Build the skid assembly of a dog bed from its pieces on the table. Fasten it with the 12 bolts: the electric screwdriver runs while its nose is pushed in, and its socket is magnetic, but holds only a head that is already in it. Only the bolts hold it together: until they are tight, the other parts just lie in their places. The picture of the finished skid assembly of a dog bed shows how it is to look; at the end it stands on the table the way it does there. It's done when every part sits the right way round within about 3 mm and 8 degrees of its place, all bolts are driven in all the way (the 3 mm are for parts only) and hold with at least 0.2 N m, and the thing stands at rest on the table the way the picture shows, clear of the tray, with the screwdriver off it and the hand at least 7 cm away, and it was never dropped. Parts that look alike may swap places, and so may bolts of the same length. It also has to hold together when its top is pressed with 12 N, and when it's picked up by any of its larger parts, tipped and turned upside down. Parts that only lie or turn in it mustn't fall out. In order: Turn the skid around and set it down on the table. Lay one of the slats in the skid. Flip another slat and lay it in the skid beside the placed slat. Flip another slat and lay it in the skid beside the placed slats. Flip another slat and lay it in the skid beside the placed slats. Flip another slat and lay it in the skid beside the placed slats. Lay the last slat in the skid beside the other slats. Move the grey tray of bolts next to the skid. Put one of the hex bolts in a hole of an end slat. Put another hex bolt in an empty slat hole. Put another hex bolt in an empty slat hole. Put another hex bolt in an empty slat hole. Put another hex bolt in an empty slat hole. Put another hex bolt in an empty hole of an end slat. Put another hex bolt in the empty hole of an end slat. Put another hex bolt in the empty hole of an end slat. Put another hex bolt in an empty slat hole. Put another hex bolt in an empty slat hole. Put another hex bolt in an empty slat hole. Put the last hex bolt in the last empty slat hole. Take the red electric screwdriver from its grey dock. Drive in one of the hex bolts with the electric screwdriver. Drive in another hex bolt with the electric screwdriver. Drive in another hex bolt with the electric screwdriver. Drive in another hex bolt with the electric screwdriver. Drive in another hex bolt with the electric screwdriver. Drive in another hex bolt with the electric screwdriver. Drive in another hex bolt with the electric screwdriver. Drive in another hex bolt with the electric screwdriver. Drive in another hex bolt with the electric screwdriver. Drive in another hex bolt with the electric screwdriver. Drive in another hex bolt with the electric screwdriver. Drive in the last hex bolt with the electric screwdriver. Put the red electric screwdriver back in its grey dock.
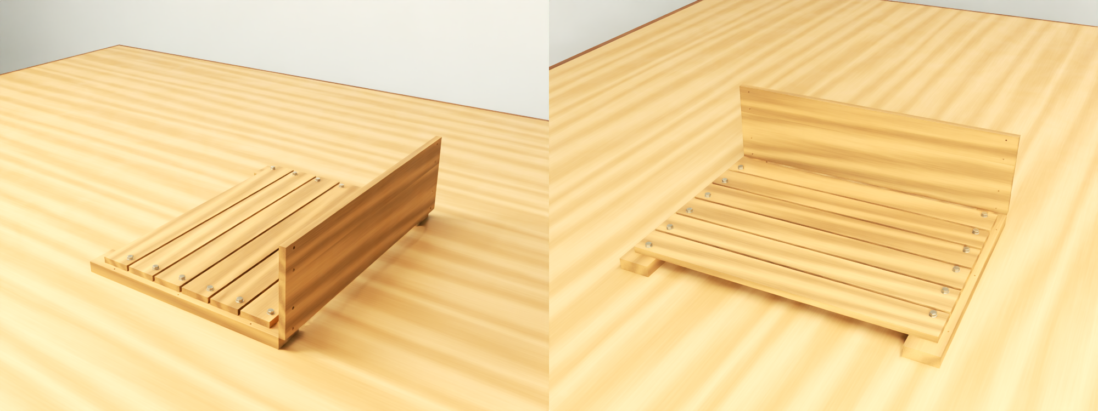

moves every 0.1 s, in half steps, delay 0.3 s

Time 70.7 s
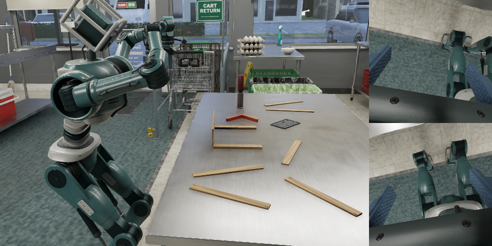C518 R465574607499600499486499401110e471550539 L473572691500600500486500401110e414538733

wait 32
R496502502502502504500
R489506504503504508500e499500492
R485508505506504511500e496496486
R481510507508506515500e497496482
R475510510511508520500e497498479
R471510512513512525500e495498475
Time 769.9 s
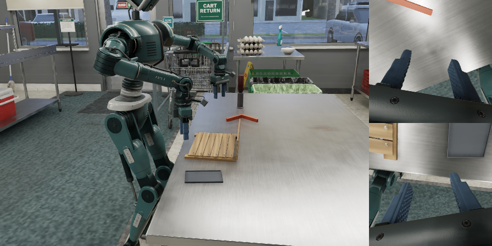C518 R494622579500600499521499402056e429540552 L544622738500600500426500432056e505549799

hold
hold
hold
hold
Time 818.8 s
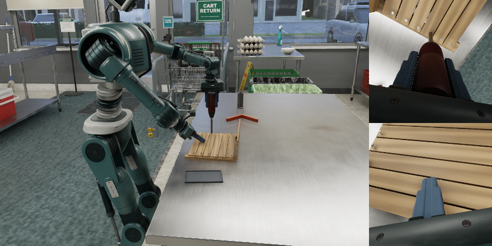C518 R517650636575564517522500402000e478591555 L527617668500600501401500490037e482554725

hold
L502512501
hold
L500512503
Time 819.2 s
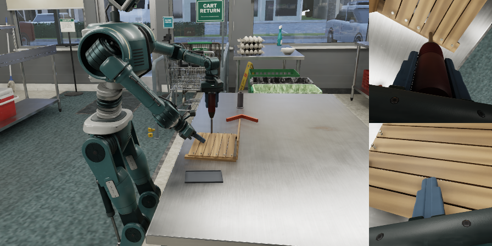C518 R517650636575564517522500402000e478591555 L527617668500600501401500490037e482554725

hold
hold
L500512500
hold
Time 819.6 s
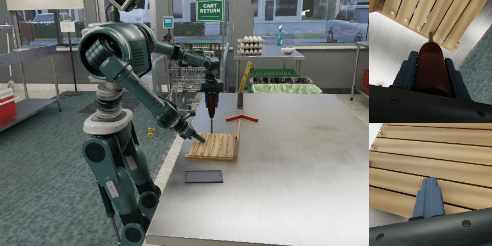C518 R517650636575564517522500402000e478591555 L527617668500600501401500490037e481554725

hold
L500512503
hold
L502512501
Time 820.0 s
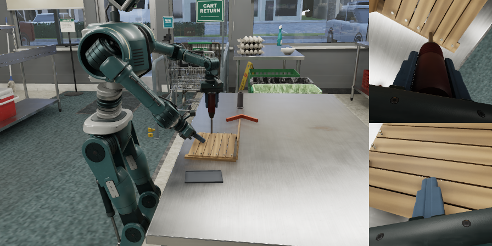C518 R517650636575564517522500402000e478591555 L527617668500600501401501490037e481554725

L502512501
hold
hold
hold
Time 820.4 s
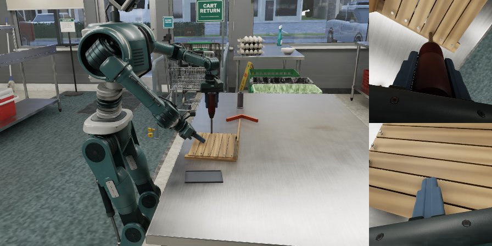C518 R517650636575564517522500402000e478591555 L527617668500600501401500490037e481554725

L500512500
hold
L500512500
hold
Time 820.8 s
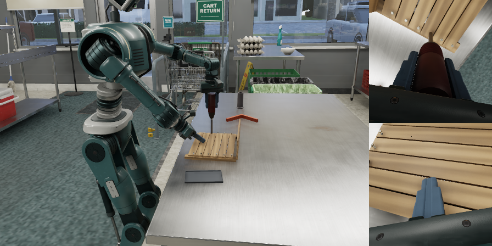C518 R517650636575564517522500402000e478591555 L527618668500600501401500490037e481554725

L502512501
hold
hold
hold
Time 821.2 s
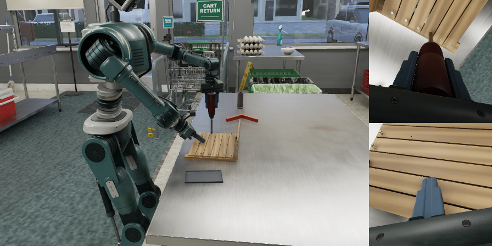C518 R517650636575564517522500402000e478591555 L527618668500600501401501489037e481554725

hold
hold
hold
hold
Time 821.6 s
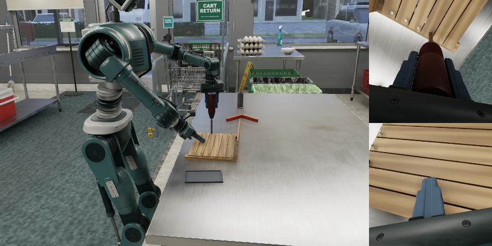C518 R517650636575564517522500402000e478591555 L527618668500600501401500490037e482554725

hold
hold
hold
hold
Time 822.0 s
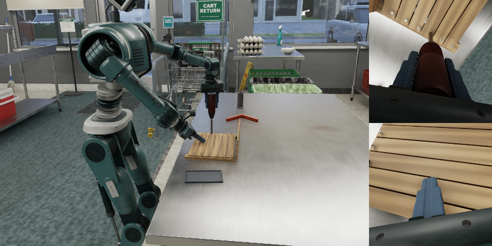C518 R517650636575564517522500402000e478591555 L527618668500600501401500490037e482554725

hold
hold
hold
hold
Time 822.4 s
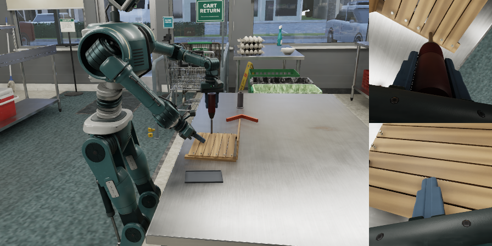C518 R517650636575564517522500402000e478591555 L527618668500600501401500490037e482554725

hold
hold
hold
hold
